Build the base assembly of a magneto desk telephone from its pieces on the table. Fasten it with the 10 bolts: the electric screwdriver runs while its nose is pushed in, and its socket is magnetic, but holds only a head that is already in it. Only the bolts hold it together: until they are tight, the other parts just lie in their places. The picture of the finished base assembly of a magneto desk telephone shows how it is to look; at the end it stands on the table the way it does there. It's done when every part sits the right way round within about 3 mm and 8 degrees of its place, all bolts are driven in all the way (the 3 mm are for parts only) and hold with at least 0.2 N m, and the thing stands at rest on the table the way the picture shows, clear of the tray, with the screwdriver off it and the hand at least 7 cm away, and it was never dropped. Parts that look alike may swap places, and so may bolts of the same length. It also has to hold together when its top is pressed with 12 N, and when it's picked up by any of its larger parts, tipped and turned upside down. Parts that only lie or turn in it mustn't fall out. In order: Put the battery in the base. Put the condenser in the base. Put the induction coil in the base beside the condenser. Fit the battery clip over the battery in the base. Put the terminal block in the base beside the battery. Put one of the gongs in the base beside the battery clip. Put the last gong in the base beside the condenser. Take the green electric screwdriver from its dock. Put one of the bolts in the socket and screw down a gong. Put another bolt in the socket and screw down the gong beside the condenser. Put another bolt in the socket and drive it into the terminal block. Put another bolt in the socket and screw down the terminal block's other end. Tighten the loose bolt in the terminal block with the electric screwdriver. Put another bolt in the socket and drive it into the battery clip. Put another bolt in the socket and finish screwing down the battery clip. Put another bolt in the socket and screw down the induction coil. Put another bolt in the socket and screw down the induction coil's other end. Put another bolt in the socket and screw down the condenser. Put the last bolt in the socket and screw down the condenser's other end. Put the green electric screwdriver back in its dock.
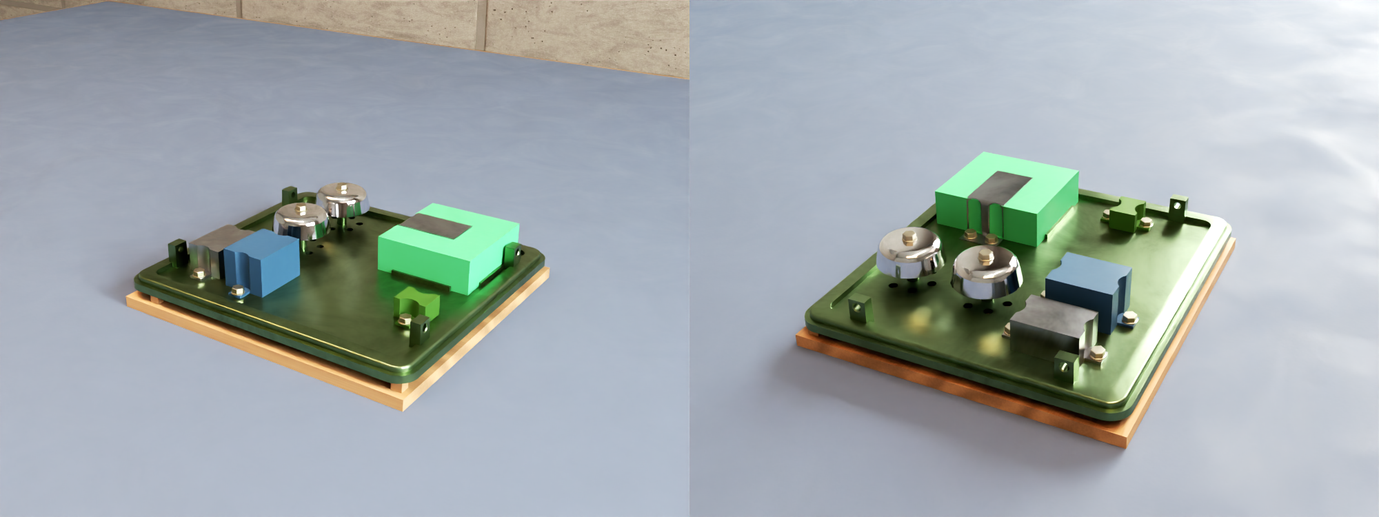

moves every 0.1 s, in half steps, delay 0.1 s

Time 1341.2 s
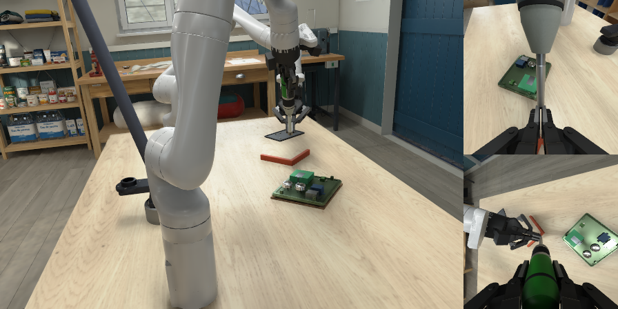C520 R535551524510588546518544412037e497452420 L539589547487573433402500519002e491498643

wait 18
L501498498500500500514
L501500498500500500508
hold
hold
L499502502
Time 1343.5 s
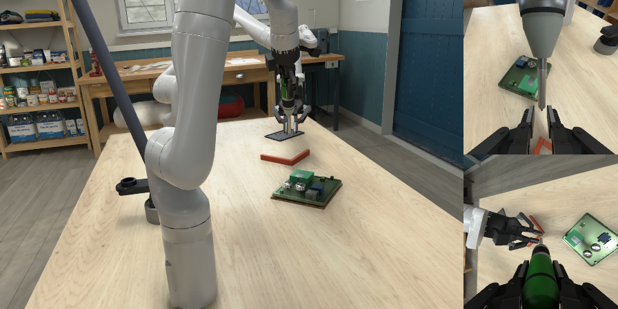C520 R535551525510588546518544412037e497452421 L539588547487573433402500519014e491498643

hold
hold
L501500503
L500498504
R500498496498500499500 L504496509500502500500
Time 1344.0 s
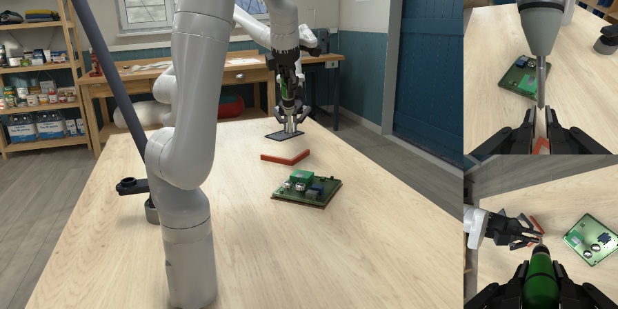C520 R535551525510588546518544412037e497452421 L539589547487573433402500519014e491499643

R502498492495500502500 L509494514500506500500
R504502484489500503500 L515494506500512500500
R509508475482500504500 L520496488501520503494
R510520465475500505500 L526504460501530503500
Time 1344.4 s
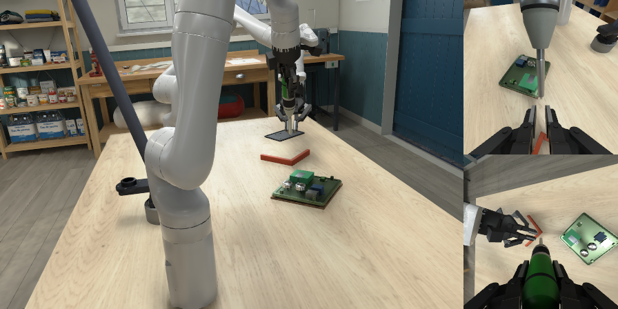C520 R535551523509590543518541410037e497452422 L541588549484573433403500523014e493500643

R516526458470500504500 L529514434501536503500
R516534458469500506500 L527524412499540502500
R514542465468502505500 L526532405498540504500
R511550474470500504500 L522540405496540503500
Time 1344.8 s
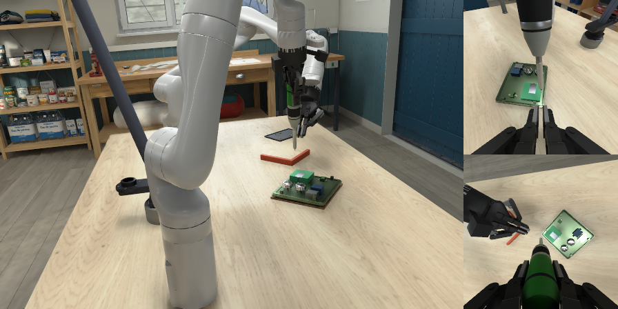C520 R538557515505597523517522404037e502455428 L547590537468572439411499546006e513507631

R508554486473500504500 L518542407495540504500
R506548492480500503500 L517546414494538503500
R503538499487500502500 L515552422493536505500
R502526501493500501500 L513556439494532503500
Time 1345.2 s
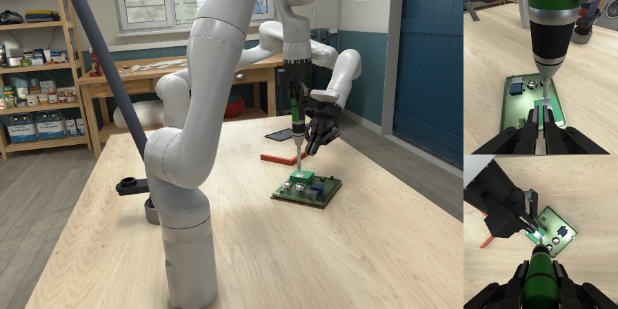C520 R540569511502600503516503401037e509462441 L551600516447568449430499572006e539526604

R500516500 L508556455495526504500
L507550474496516503500
L504544488497510501500e515546472
L502534496
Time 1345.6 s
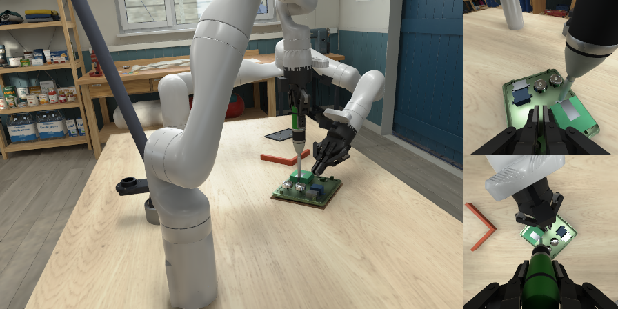C520 R540572511501600501516501401037e510463443 L553610508437565457443500582006e546537592

R500498500 L499524497
L500516500
L502510501
L502508501
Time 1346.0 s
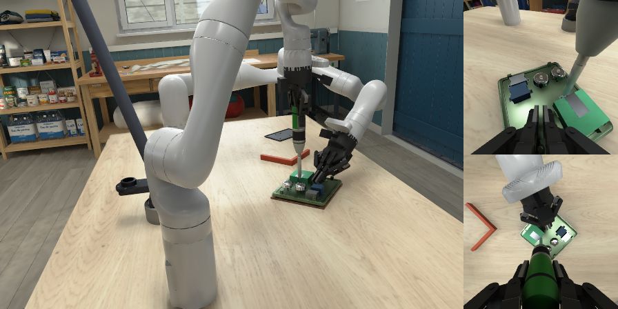C520 R540572511501600501516501401037e510463443 L553615507437564457444500583006e547541590

hold
L502510501
hold
hold
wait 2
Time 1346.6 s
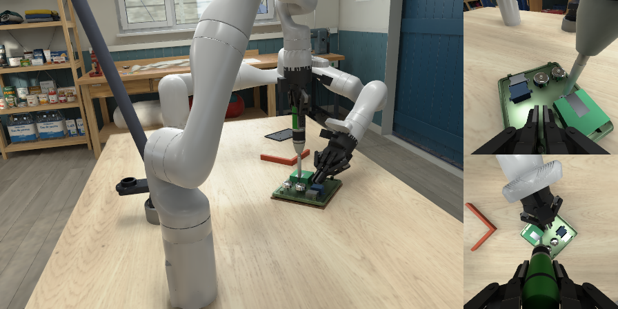C520 R540572511501600501516501401037e510463443 L553615507436564457445500583006e547542590

hold
hold
hold
hold
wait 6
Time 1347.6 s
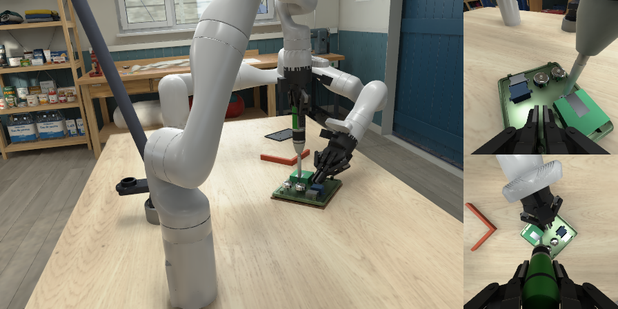C520 R540572511501600501516501401037e510463443 L553615507436564457445500583006e547542590

hold
hold
hold
hold
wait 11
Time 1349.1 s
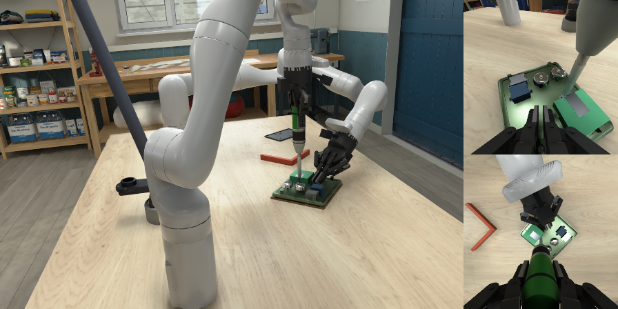C520 R540572511501600501516501401037e510463443 L553615507436564457445500583006e547542590

hold
hold
hold
hold
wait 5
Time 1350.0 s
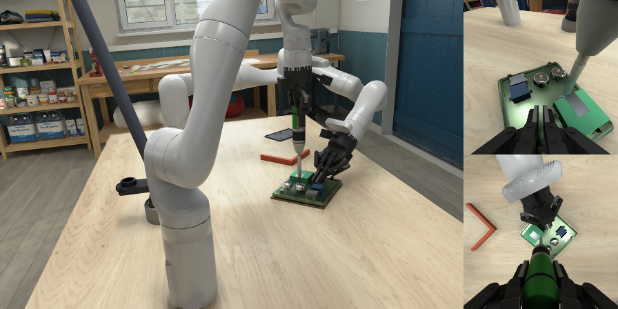C520 R540572511501600501516501401037e510463443 L553615507436564457445500583006e547542590

hold
hold
hold
hold
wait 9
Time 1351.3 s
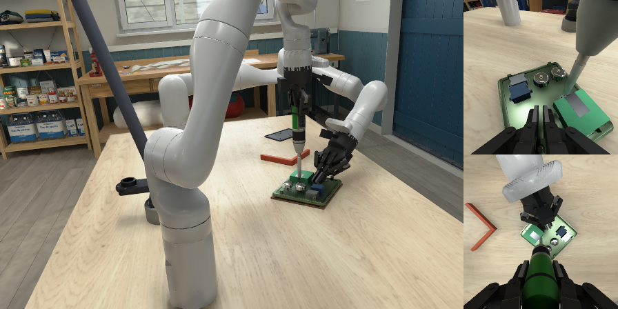C520 R540572511501600501516501401037e510463443 L553615507436564457445500583006e547542590

hold
hold
hold
hold
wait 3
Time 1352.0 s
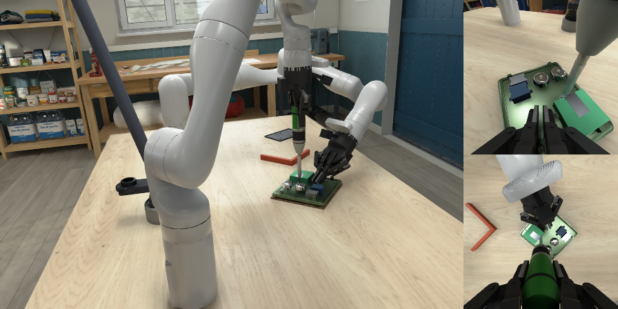C520 R540572511501600501516501401037e510463443 L553615507436564457445500583006e547542590

hold
hold
hold
hold
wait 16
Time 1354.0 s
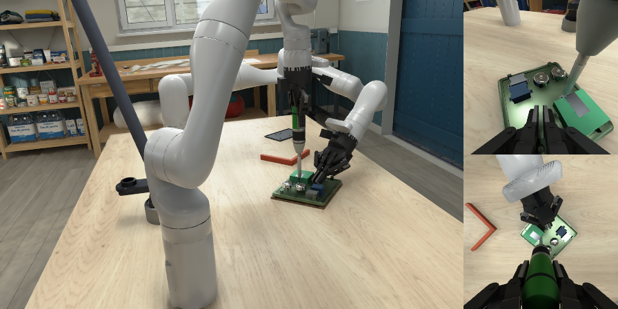C520 R540572511501600501516501401037e510463443 L553615507436564457445500583006e547542590

hold
hold
hold
hold
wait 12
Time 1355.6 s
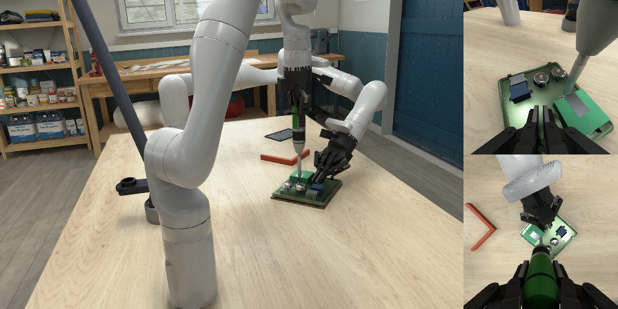C520 R540572511501600501516501401037e510463443 L553615507436564457445500583006e547542590

hold
hold
hold
hold
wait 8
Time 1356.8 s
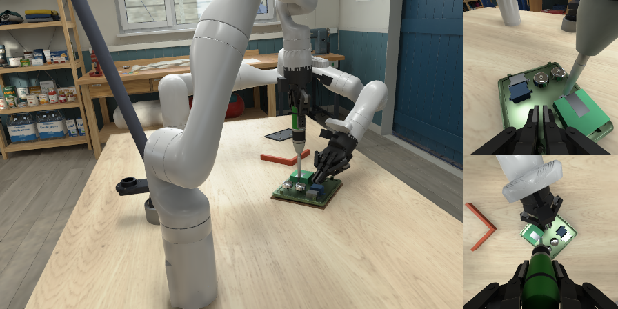C520 R540572511501600501516501401037e510463443 L553615507436564457445500583006e547542590

hold
hold
hold
hold
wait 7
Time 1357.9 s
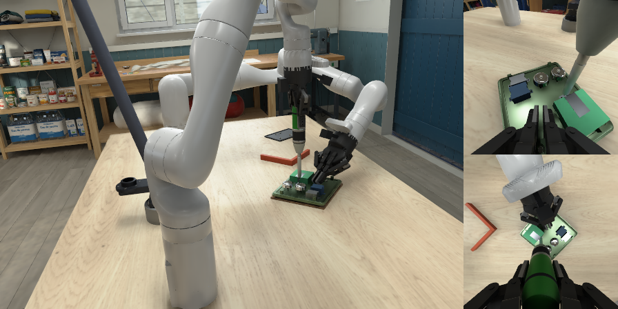C520 R540572511501600501516501401037e510463443 L553615507436564457445500583006e547542590

hold
hold
hold
hold
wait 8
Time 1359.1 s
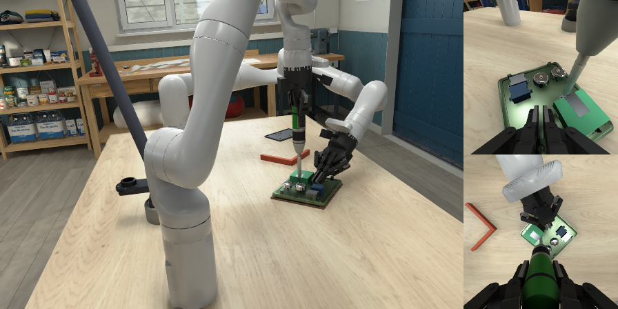C520 R540572511501600501516501401037e510463443 L553615507436564457445500583006e547542590

hold
hold
hold
hold
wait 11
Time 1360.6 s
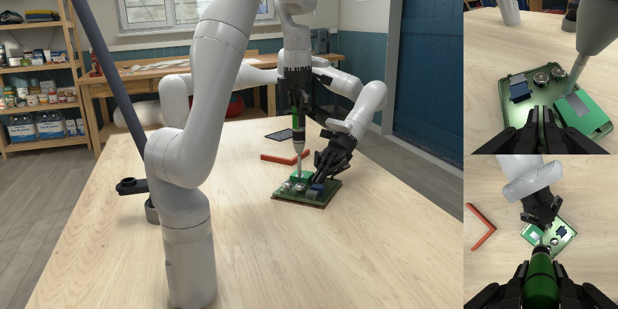C520 R540572511501600501516501401037e510463443 L553615507436564457445500583006e547542590

hold
hold
hold
hold
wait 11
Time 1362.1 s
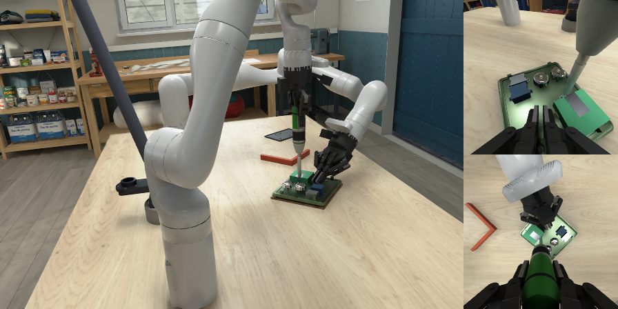C520 R540572511501600501516501401037e510463443 L553615507436564457445500583006e547542590

hold
hold
hold
hold
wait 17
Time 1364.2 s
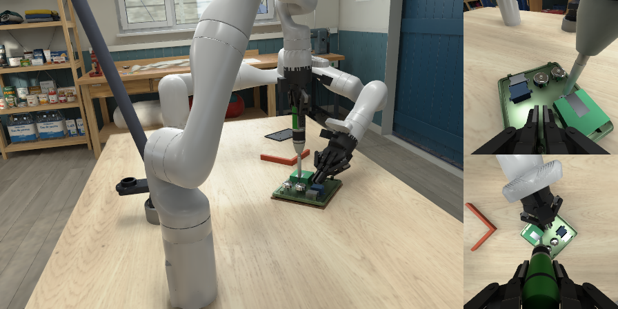C520 R540572511501600501516501401037e510463443 L553615507436564457445500583006e547542590

hold
hold
hold
hold
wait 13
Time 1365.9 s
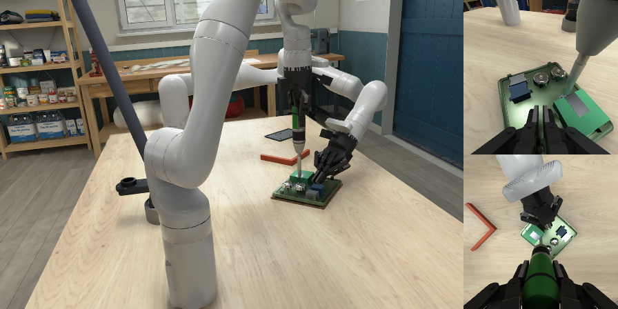C520 R540572511501600501516501401037e510463443 L553615507436564457445500583006e547542590

hold
hold
hold
hold
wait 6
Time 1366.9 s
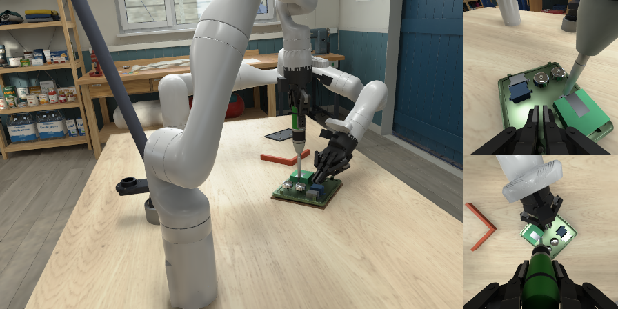C520 R540572511501600501516501401037e510463443 L553615507436564457445500583006e547542590

hold
hold
hold
hold
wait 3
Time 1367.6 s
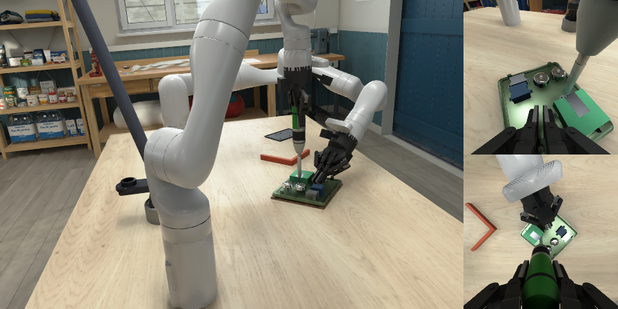C520 R540572511501600501516501401037e510463443 L553615507436564457445500583006e547542590

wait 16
R501500498
R499502497
R499504497
R500504500
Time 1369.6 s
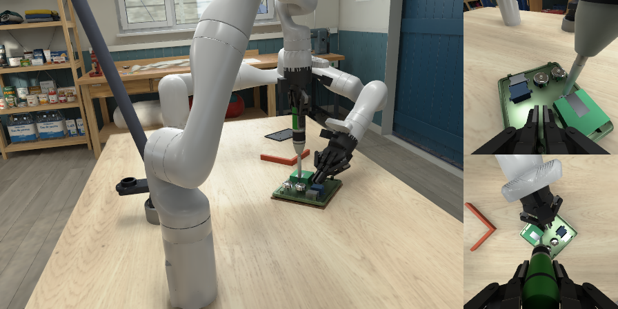C520 R540572511501600501516501401037e510463443 L553615507436564457444500583006e547542590

R502506501
R500508500
R500508500
R500506500
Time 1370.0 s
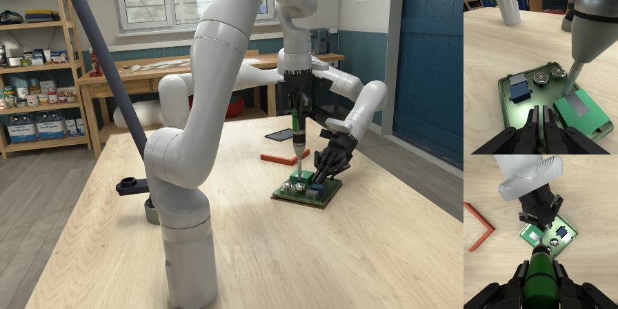C520 R540574511501600501516501401037e510464443 L553615507436564457444500583006e547542590

R500506500
R500504500
hold
R502500501
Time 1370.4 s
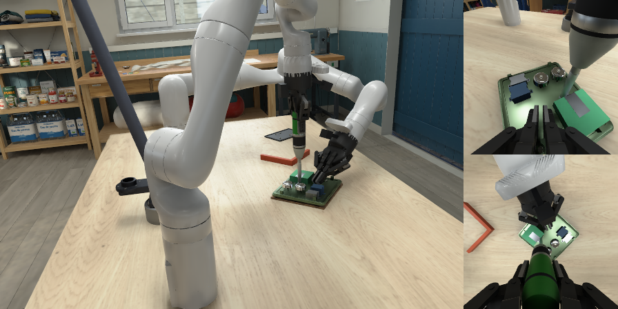C520 R540576511501600501516501401037e511464444 L553615507436564457444500583006e547542590

hold
hold
hold
hold
hold
